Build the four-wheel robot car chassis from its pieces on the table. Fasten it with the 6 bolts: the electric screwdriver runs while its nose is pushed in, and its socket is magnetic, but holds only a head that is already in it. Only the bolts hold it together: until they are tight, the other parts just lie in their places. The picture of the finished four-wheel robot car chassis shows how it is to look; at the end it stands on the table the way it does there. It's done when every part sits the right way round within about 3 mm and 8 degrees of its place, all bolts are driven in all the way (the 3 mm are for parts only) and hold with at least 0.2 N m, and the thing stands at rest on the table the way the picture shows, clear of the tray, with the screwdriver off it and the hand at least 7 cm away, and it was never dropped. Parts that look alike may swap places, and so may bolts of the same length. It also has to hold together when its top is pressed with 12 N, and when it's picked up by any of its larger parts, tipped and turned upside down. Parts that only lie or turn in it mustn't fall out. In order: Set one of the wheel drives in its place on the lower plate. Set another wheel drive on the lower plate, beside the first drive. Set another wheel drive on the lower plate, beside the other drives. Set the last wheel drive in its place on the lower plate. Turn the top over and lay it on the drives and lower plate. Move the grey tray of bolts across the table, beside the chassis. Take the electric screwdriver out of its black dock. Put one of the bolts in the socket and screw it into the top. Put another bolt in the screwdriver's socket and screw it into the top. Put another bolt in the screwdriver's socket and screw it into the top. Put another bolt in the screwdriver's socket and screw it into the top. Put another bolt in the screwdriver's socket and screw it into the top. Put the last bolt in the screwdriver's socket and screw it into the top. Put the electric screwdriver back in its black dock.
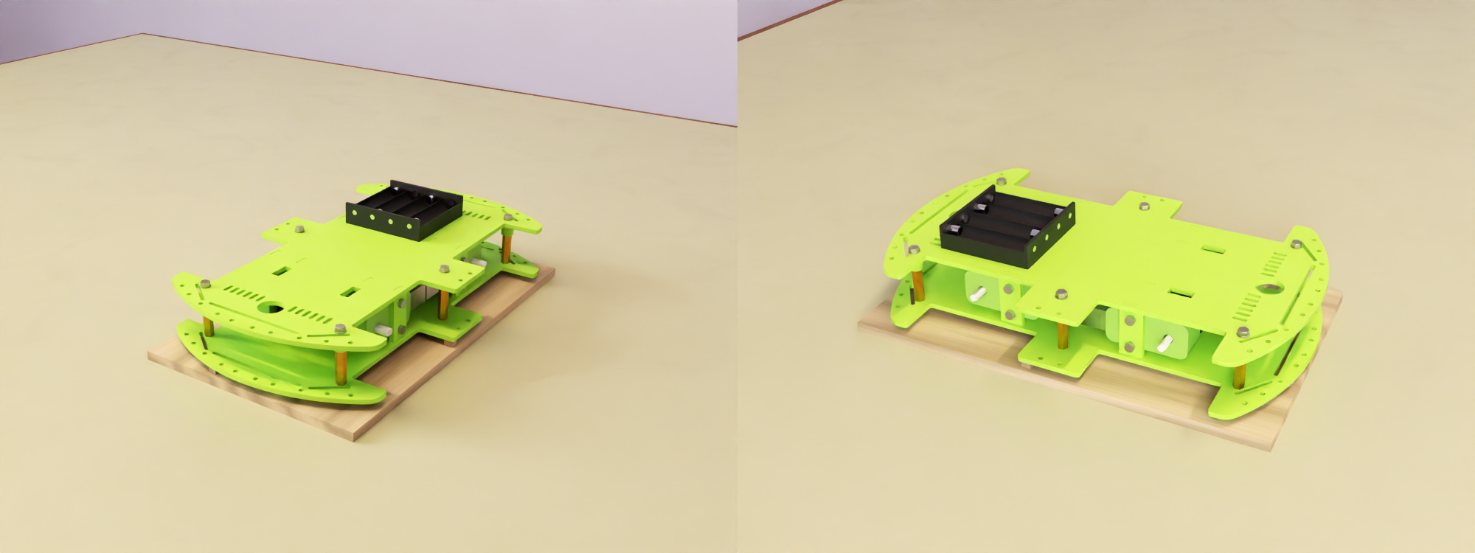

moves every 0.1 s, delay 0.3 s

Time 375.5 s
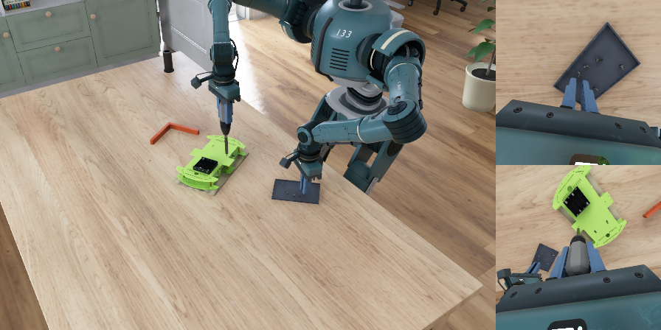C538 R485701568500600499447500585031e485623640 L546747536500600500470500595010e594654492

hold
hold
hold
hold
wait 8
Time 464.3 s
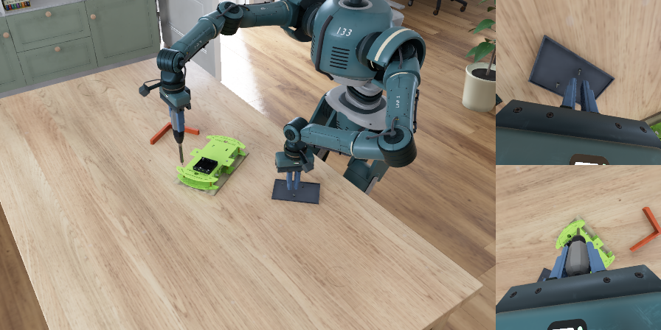C538 R449701558500600499447501584031e487641623 L537747541500600500401500487010e594675495

hold
hold
hold
hold
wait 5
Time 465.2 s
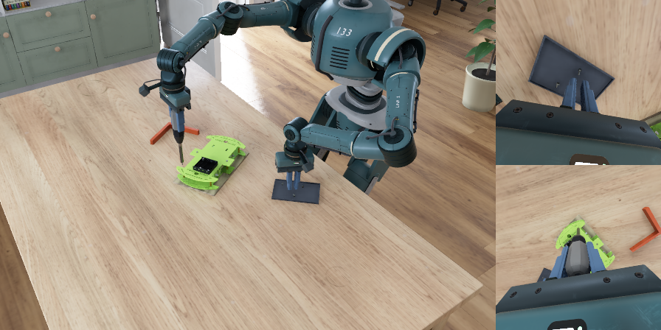C538 R449701558500600499447501584031e487641623 L537747541500600500401500487010e594675495

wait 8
R500502500 L500501499
R501507501 L500502499500499500500
R501510502 L500503498
R501509501 L501505497500498500500
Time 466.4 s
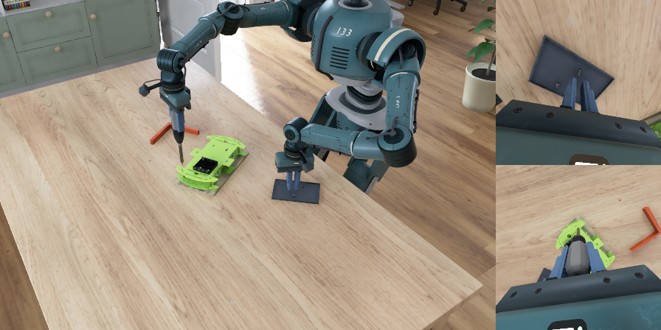C538 R449701558500600499447501584031e487641623 L537747541500600500401500487010e594675495

R500506500 L502507496
R500504500 L502508497500499500500
R500502500 L501507498
R500502500 L500505499
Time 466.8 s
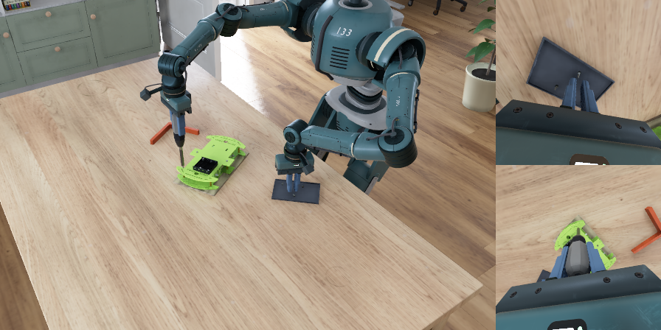C538 R449705559500600499447501585031e486642623 L537749539500600500401500485010e595676495

R500502500 L500503499
L500503500
hold
L500501501500499500490
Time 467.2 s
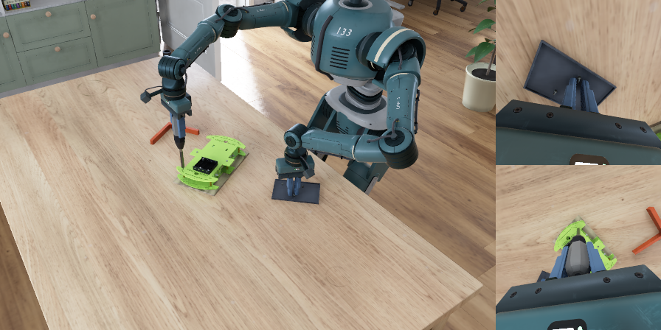C538 R449707559500600499447501585031e486643623 L537751539500600500401500485010e595677495

hold
L500501500500500500500
hold
hold
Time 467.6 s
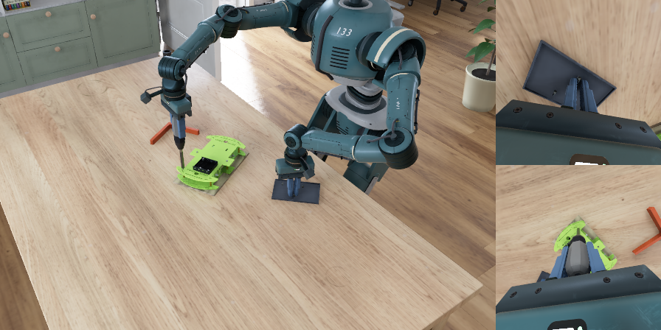C538 R449707559500600499447501584031e486643623 L537752539500600500401500484004e595677495

hold
hold
hold
hold
